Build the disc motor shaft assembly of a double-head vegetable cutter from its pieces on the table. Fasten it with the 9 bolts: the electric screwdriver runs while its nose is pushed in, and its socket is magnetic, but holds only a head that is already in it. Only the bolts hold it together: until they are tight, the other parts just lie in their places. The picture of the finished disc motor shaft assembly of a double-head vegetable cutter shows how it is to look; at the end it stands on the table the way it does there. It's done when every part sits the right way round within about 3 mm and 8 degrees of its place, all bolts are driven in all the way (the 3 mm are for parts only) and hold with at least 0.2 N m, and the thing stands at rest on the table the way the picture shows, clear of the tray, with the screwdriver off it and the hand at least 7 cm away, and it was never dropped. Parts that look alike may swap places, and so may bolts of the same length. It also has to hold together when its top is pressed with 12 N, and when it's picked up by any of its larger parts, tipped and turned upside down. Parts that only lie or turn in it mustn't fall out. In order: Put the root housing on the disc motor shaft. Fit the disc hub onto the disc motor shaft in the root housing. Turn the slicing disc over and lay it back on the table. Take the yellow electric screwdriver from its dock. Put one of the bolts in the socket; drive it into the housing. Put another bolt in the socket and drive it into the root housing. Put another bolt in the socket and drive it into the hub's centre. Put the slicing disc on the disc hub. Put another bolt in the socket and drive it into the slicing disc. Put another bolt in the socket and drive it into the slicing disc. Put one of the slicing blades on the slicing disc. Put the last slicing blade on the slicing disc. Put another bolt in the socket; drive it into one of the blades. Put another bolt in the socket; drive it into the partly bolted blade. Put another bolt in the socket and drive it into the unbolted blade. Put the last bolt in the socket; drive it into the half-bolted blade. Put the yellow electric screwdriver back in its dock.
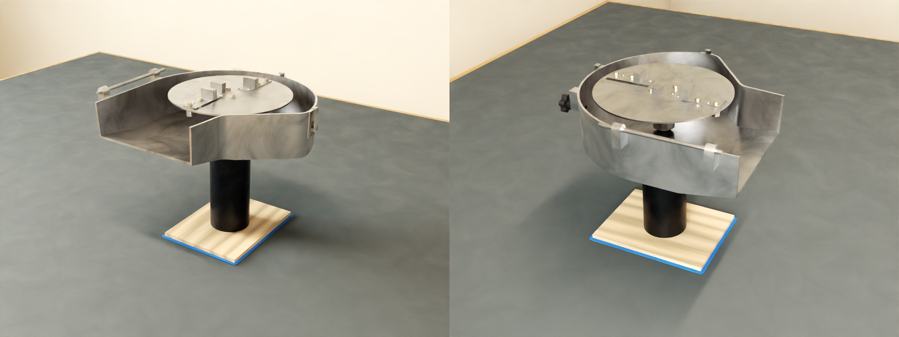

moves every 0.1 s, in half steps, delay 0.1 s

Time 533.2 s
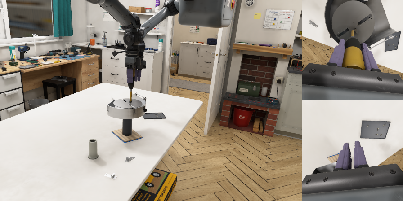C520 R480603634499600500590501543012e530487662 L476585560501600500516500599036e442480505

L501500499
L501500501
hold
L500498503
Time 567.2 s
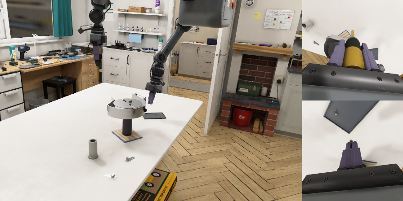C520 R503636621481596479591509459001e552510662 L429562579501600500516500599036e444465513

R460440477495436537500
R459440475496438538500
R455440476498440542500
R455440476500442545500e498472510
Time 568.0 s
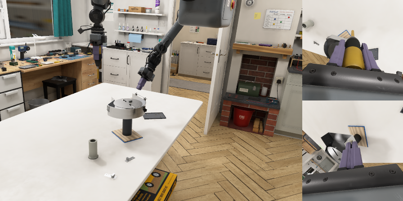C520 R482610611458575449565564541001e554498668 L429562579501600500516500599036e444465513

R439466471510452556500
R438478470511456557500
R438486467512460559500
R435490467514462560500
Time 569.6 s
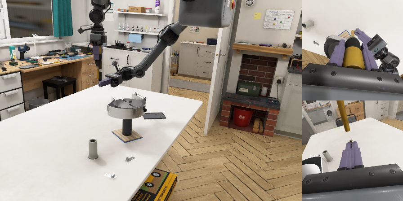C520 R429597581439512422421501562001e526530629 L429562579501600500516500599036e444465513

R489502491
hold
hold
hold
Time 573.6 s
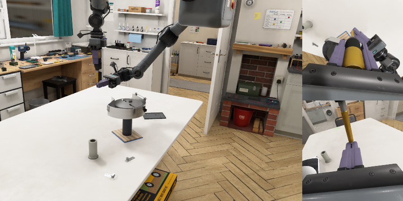C520 R427598579439513422422500562001e524531624 L428568579501600500517500599036e445469514

hold
hold
hold
L500500500
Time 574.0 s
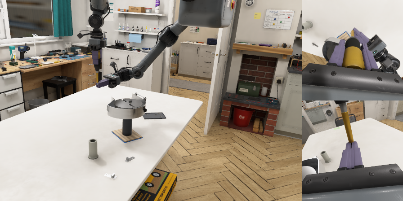C520 R427598579438513422422500562001e524531624 L428568579501600500516500599036e445469514

L500496500
L500496500
hold
hold
hold
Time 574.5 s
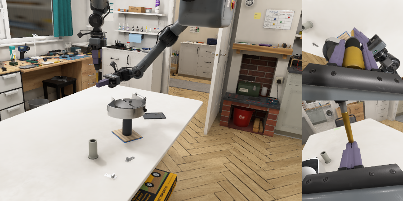C520 R427597579439512422421500562000e524531624 L428567579500600500516500599036e445469514

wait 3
R500498500499500501514
R500500500500500500513
hold
hold
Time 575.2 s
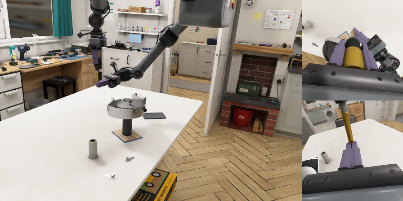C520 R427597579438512422422500562000e524531624 L428568579501600500516500599036e445469514

hold
R500500500
hold
hold
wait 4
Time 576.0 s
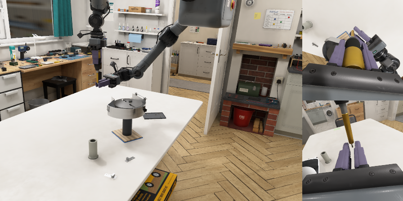C520 R427597579439512422421500562013e524531624 L428568579501600500516500599036e445469514

hold
hold
hold
hold
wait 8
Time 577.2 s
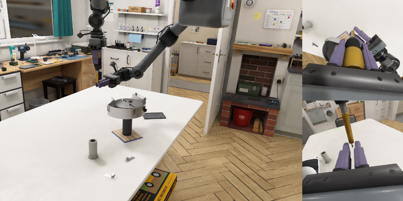C520 R427597579439512422421500562013e524531624 L428568579501600500516500599036e445469514

hold
hold
hold
hold
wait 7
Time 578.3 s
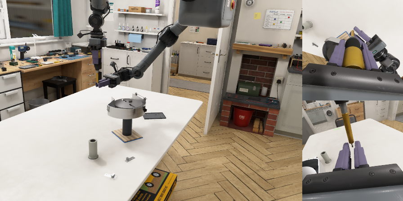C520 R427597579439512422421500562013e524531624 L428568579501600500516500599036e445469514

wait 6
R501500501
R505498506
R512498516 L500496500
R518496527499502496500 L500490500
R527498533499502487500 L506484497
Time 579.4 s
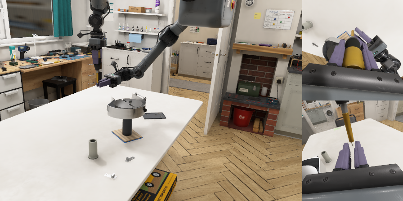C520 R429597581439512422421500562013e525530626 L428568579501600500516500599036e445469514

R533500540500504476500 L519482494
R539502543498508462500 L535488485
R543506545497512446500 L554498476
R544510544499516436500 L568510468e488498468
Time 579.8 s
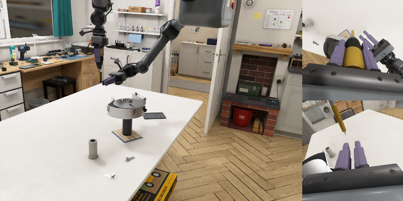C520 R436597589438523425426515565013e528521642 L432565577500600500516500599036e444467511

R546510545498522432500e518422565 L576520465
R544510544500526431500 L581526462e492514473
R551510543502530434500e514438546 L587528459
R543504545505536437500 L580524463e495514486
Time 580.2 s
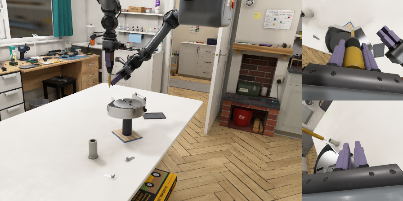C520 R446600599446552434454548575013e532504656 L449569570501600500516500599036e441469504

R547510544505540437500 L576532465
R543504545508542440500 L561528472
R544506549512546444500 L544532480
R546506548513550448500 L529528487
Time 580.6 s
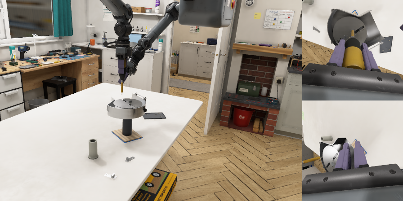C520 R456602609460577451505555583013e534492662 L466576562500600500516499599036e440474501

R548506545514552450500 L513522494
R547504547520556453500 L503514497
R544502546522558459500
R543502545522556462500e472488487
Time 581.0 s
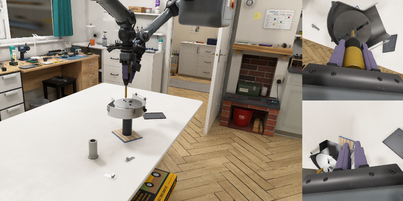C520 R468603621478594475556534576013e534487664 L470581560501600500516500599036e441478502

R538502539522550467500 L499498501
R528500531521540476500
R522500521515528484500
R513502512508518491500
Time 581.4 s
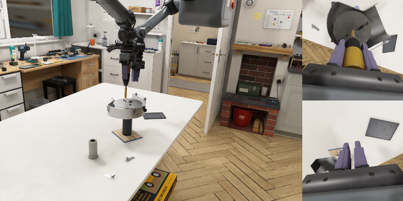C520 R477603630495600496585506552013e529485661 L469581561501600500516500599036e441478502

R505502506
R500500500501502499500
hold
hold
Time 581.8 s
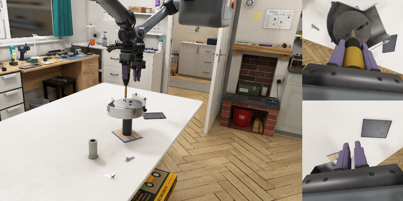C520 R479603632499600500590501545013e528486660 L469581561501600500516500599036e441478502

hold
hold
hold
hold
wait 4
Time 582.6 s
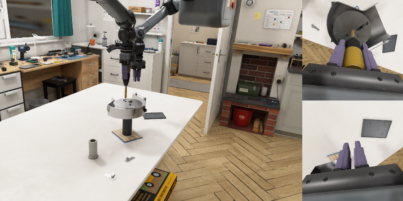C520 R479603631499600500589501545013e528486660 L469581561501600500516500599036e441478502

hold
hold
hold
hold
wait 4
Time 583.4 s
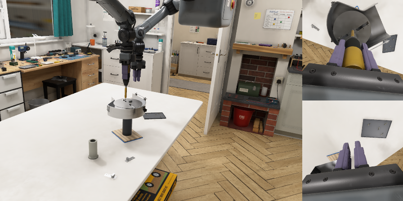C520 R479603631499600500589501545013e528486660 L469581561501600500516500599036e441478502

hold
hold
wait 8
L500500500
L500504500
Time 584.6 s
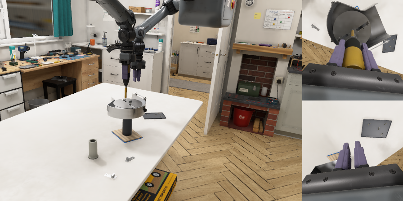C520 R479603631499600500589501545013e528486660 L469581561501600500516500599036e441478502

L500508500
L500512500
L500514500
L500510500
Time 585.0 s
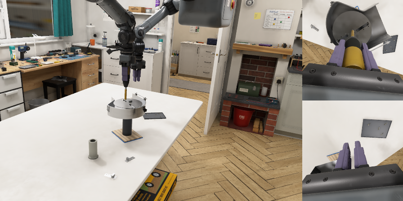C520 R479603631499600500589501545013e528486660 L469584561501600500516500599036e441479502

L499504501
hold
L500500500
L500500500
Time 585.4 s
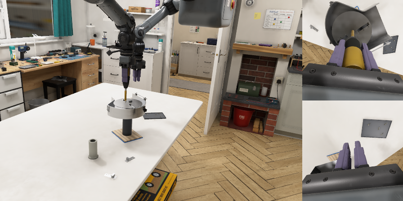C520 R479603631499600500589501545013e528486660 L469585561501600500516500599036e441480502

hold
L499498499
hold
L501500499
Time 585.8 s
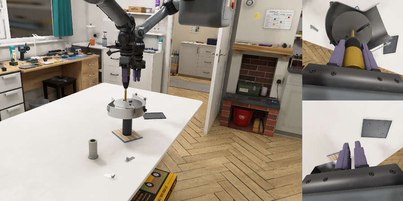C520 R479603631499600500589501545013e528486660 L469585561501600500516500599036e441480502

hold
L501498501
hold
L499498501
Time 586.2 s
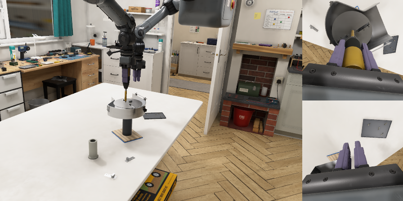C520 R479603631499600500589501545013e528486660 L469586561501600500516500599036e441481502

hold
L497498500
L499498499
hold
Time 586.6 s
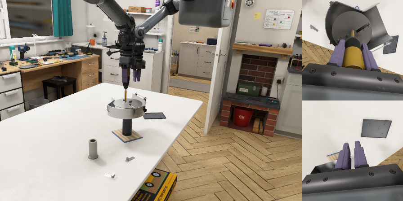C520 R479603631499600500589501545013e528486660 L469586561501600500516500599036e441481503

L501498499
L503500500
L501500501
L500498503
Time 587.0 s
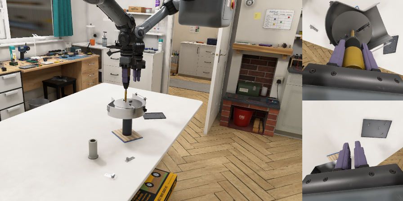C520 R479603631499600500589501545013e528486660 L469586561501600500516499599036e441481502

L499498501
hold
L500500500
hold
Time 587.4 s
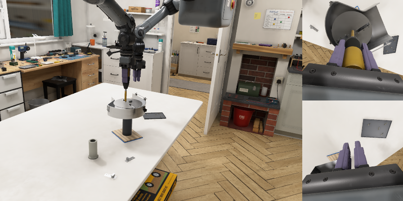C520 R479603631499600500589501545013e528486660 L469586561501600500516500599036e441481503

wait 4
L500500500
L500504500
L500508500
L500508500
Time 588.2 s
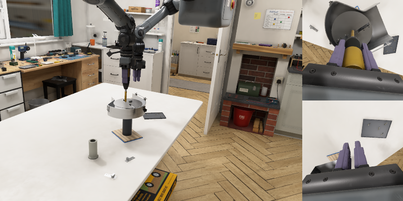C520 R479603631499600500589501545013e528486660 L469587561501600500516500599036e441481503

L500510500
L500512500
L500510500
hold
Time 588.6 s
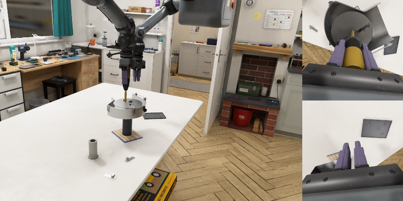C520 R479603631499600500589501545013e528486660 L469588561501600500516500599036e442482503

hold
hold
R500500500 L500508500
hold
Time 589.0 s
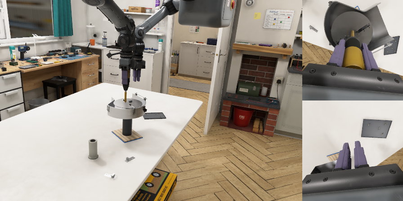C520 R479603631499600500589501545013e528486660 L469588561501600500516500599036e442482503

hold
L500510500e500500503
hold
hold
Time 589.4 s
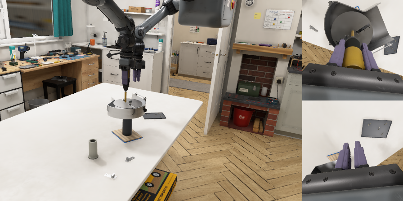C520 R479603631499600500589501545013e528486660 L469588561501600500517500599036e442482504

hold
hold
hold
hold
